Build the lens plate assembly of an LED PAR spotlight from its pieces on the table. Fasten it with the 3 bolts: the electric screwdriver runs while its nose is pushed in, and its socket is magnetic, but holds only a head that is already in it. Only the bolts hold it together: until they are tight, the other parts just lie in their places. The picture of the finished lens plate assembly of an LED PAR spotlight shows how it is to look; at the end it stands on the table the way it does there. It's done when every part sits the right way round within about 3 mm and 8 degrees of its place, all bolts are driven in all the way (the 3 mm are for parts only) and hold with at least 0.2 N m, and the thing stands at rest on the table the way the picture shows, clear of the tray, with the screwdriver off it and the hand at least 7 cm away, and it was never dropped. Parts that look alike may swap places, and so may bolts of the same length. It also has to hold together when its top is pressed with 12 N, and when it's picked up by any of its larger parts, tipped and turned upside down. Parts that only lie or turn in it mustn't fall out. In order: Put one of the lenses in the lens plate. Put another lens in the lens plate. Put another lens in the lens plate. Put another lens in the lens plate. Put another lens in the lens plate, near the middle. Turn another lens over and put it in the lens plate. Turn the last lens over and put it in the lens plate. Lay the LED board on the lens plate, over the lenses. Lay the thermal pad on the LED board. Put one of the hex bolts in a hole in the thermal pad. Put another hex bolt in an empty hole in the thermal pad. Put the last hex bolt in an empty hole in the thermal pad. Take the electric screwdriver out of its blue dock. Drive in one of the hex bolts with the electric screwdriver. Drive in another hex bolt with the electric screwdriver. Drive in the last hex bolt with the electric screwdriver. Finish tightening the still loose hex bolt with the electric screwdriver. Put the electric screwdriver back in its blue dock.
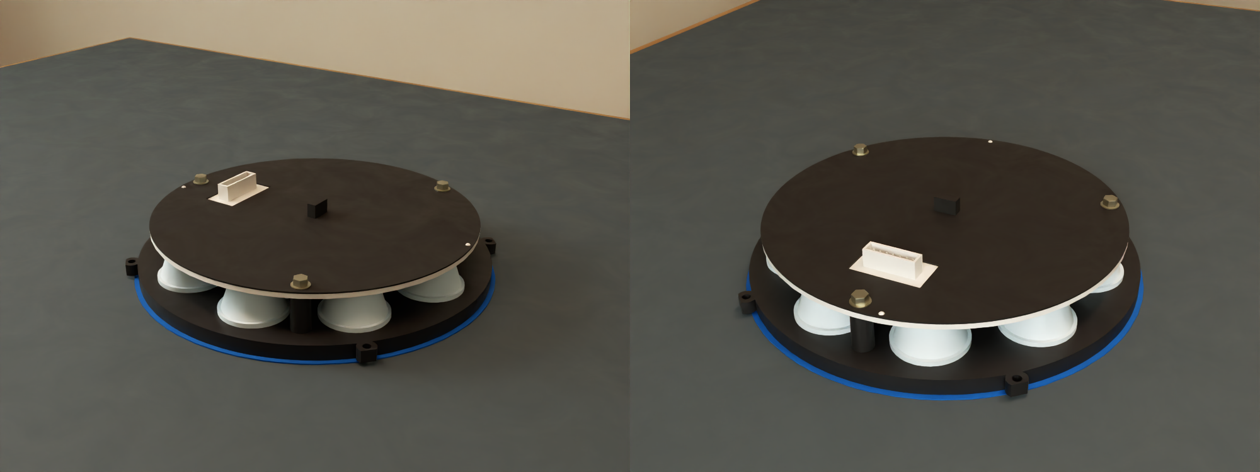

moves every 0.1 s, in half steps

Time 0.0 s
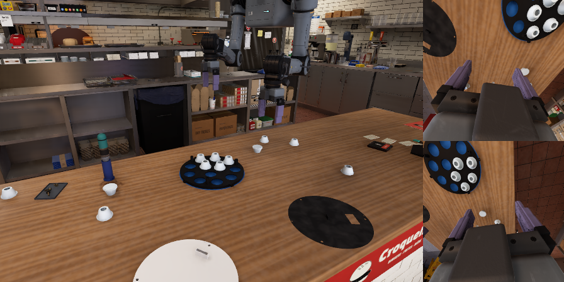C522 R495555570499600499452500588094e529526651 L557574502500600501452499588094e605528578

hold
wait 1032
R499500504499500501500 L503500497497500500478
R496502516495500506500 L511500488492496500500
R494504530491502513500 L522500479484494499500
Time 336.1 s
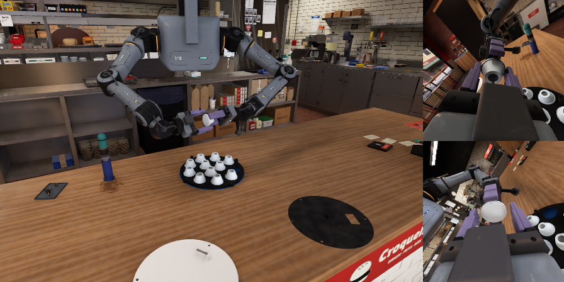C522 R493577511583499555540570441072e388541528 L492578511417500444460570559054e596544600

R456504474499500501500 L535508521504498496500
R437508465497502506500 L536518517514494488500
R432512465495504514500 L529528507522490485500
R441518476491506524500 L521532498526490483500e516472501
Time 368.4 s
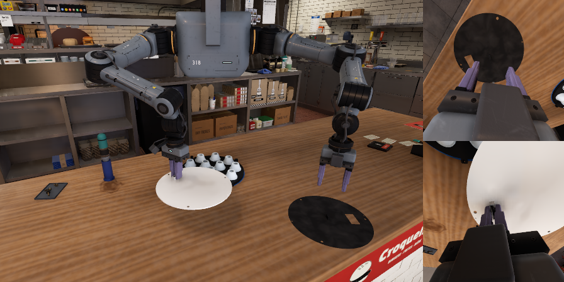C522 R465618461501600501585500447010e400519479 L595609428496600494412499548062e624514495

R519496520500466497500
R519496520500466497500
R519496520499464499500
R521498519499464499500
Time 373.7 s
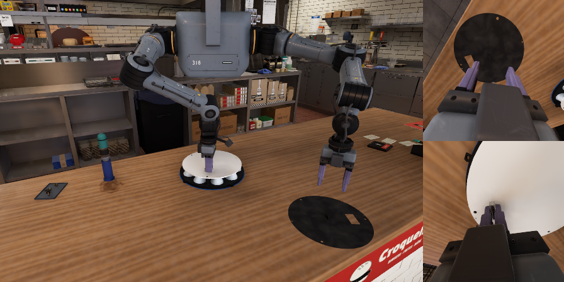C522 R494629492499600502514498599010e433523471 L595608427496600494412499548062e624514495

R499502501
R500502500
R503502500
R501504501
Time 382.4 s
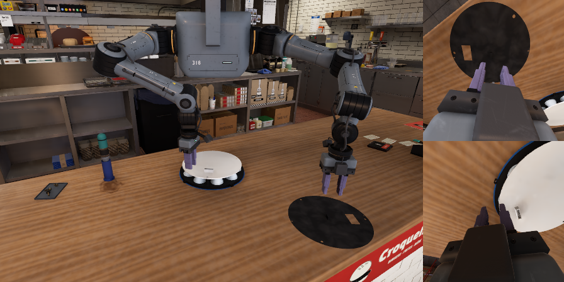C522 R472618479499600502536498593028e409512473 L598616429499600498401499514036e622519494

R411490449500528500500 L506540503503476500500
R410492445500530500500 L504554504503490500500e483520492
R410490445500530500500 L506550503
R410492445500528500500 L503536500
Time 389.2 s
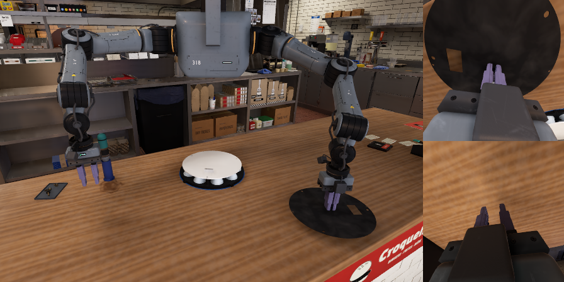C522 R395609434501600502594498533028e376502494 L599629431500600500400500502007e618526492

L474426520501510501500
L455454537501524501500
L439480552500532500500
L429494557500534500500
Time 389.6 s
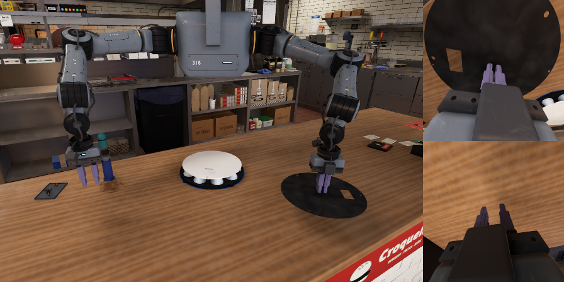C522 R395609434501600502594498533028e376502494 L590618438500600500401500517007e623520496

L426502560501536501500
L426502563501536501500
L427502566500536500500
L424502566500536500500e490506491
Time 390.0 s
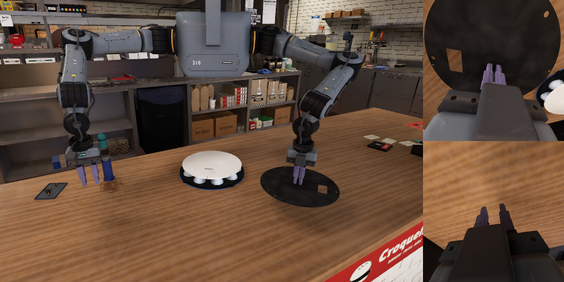C522 R395609434501600502594498533028e376502494 L576618450500600500408500540007e624522497

L421500563501536501500
L424498560501536501500
L426500560500536500500e475508477
L426500560500534500500e466498466
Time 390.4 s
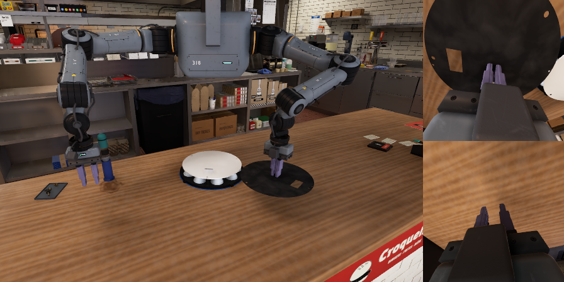C522 R395609434501600502594498533028e376502494 L559618463500600500423499563007e619523493

L426498557501534501500e458496459
L426498557501536501500e451494456
L426498560500536500500e443496453
L426500563500536500500e431494451
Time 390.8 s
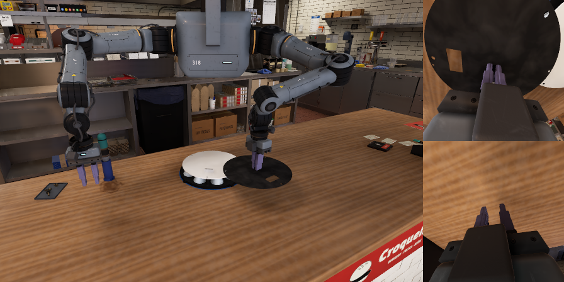C522 R395609434501600502594498533028e376502494 L541618478500600500445500584007e609522483

L425502564501536501500e421496450
L425500562501534501500e410494450
L426498560500534500500
L426498560500536500500e393496462
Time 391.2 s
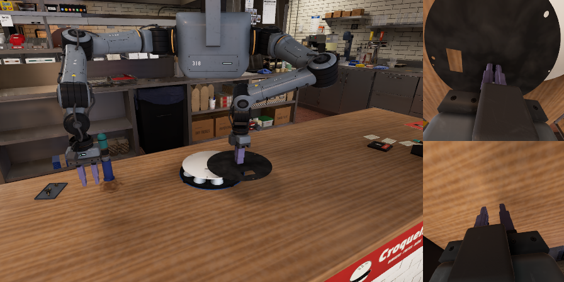C522 R395609434501600502594498533028e376502494 L524618492499600500469499595007e590522473

L425500564500536500500e385492469
L424500560500536500500
L426502557501536501500e391510489
L432502557501536501500e385492493
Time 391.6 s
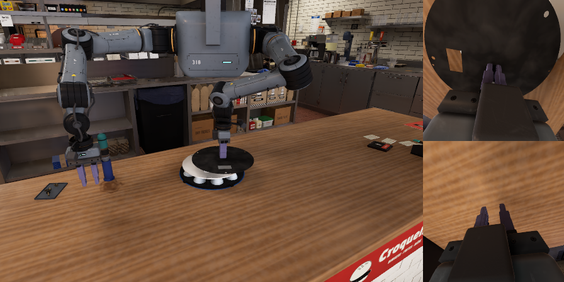C522 R395609434501600502594498533028e376502494 L508619505499600501497499600007e565523468

L441506549500530500500
L454514536500522500500
L473524527500512500500
L488528513
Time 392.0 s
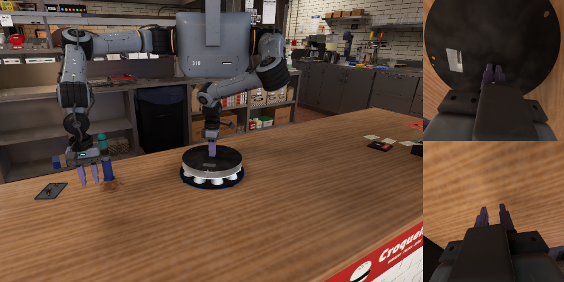C522 R395609434501600502594498533028e376502494 L498622514500600501514499599007e549525469

L496520504
L500508500501500501500
hold
hold
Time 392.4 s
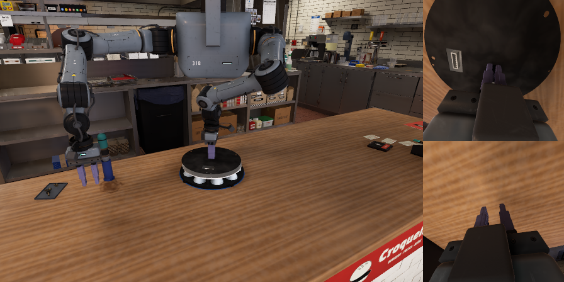C522 R395609434501600502594498533028e376502494 L497624514499600501514499599007e549527469

hold
hold
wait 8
L501508499499500499500
L503514497
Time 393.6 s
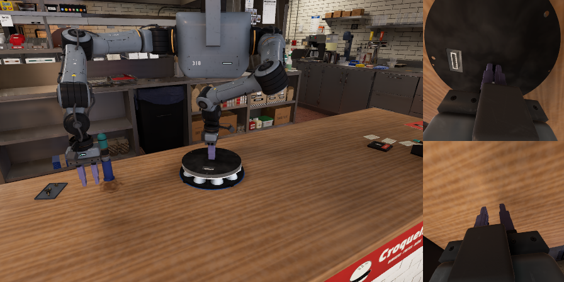C522 R395609434501600502594498533028e376502494 L497626514500600501514499599007e548527470

L503516497
L503512497499500499500
L501508499
L497504500
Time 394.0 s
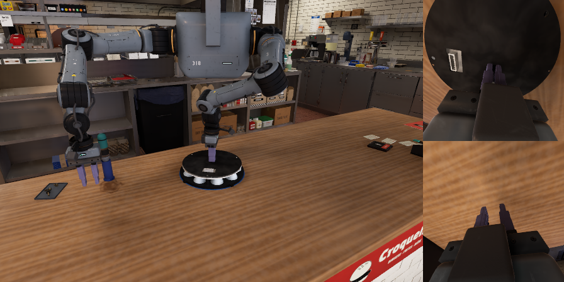C522 R395609434501600502594498533028e376502494 L498628514501600500514500599007e548529470

L499502501
L500502500
L500502500
L500504500
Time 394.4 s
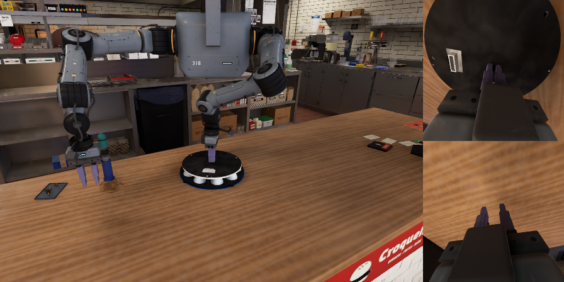C522 R395609434501600502594498533028e376502494 L497629514501600500514500599007e548529470

hold
L500502500
L501504499
L501506499e499496501
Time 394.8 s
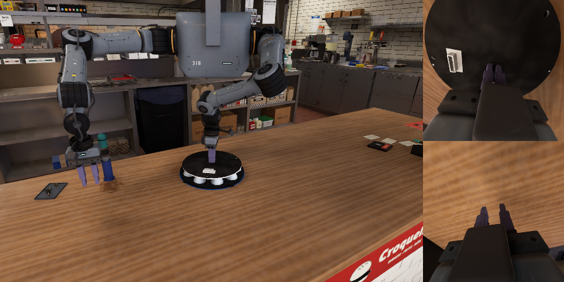C522 R395609434501600502594498533028e376502494 L498629514501600500514500599007e548529470

hold
hold
hold
hold
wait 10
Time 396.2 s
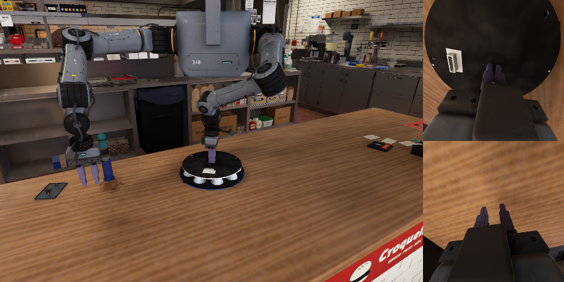C522 R395609434501600502594498533028e376502494 L498629514501600500514500599007e548528471

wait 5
L500504500500500500521
hold
hold
hold
hold
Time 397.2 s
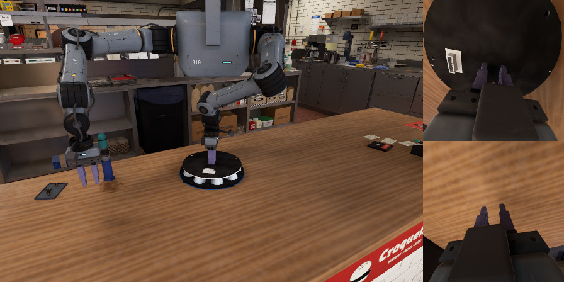C522 R395609434501600502594498533028e376502494 L498630514501600500514500599028e548529471

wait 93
R500500500500500500493
R489500512502498504500 L501486499
R477498528503494508500 L504468496
R458498549505488515500 L522456479500494500500
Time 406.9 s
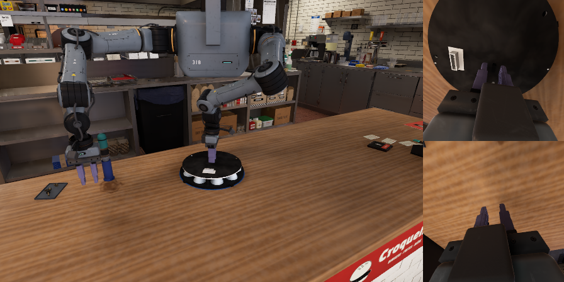C522 R393609436498600503594500535028e375501495 L498626513500600500514500599028e549527470

R442500566508484521500 L543454458500484500500
R434500575511482524500 L562466443499476501500
R427500580514480526500 L572482436499474501500
R424504577518480525500 L575492436500474503500e606468499
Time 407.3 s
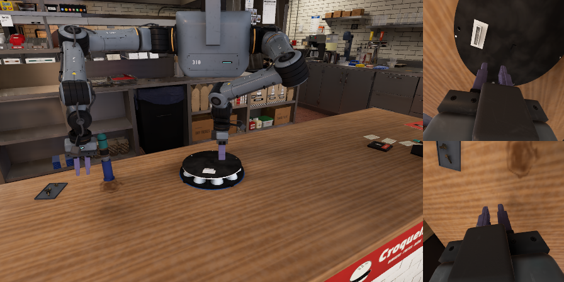C522 R378608452480598509587513548021e369499502 L510619502500600499499501600028e567519467

R425504570521482525500e493496510 L574494437501474501500
R428506561522484523500 L574494437500474500500
R429504554522484523500 L575492436499472501500
R432510551526484521500 L575494436499472501500
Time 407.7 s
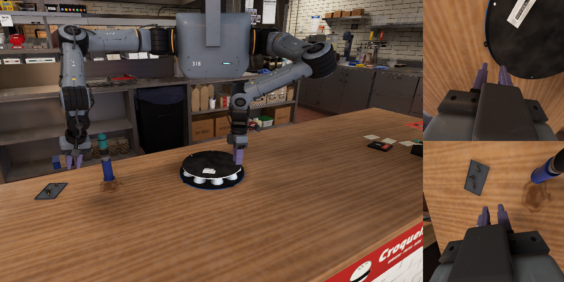C522 R364609464464591519578518560021e368499503 L525618490499600499481500598028e589513470

R436510547529486521500 L575492436499474501500
R437510537529486518500 L575490433499474501500e577472537
R440512530528486517500 L573490434499474501500
R443512524531486517500 L573492434499474501500
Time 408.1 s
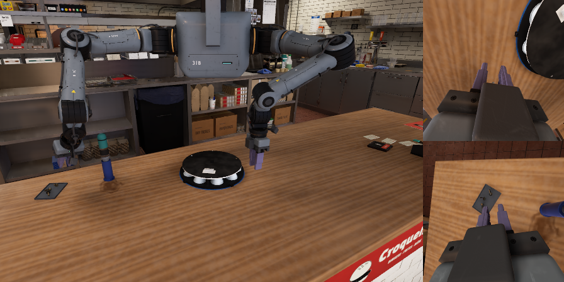C522 R348612474447578533567514573021e373503497 L543615473498600498459501591028e607507478

R447514519533488514500 L575494436500472503500
R452518514530488511500 L576492434499472501500e547482535
R457526512529488510500 L576492434499474501500
R464540513520490508500e536570487 L575490436500474500500
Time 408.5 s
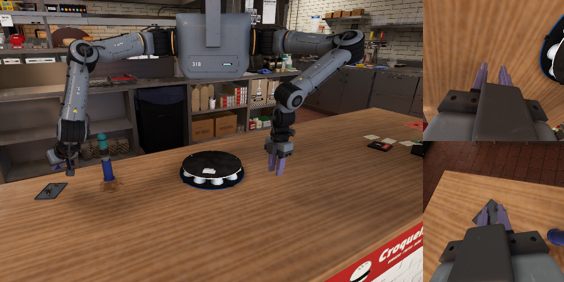C522 R337616478437563545559501581021e382514490 L560614459496600497441500581028e618504487

R474556511e523570505 L575488436500474500500
R481556512501500501500e513562512 L573490434499474501500
R488544508 L572492436499474501500
R493522505 L572488433499474501500
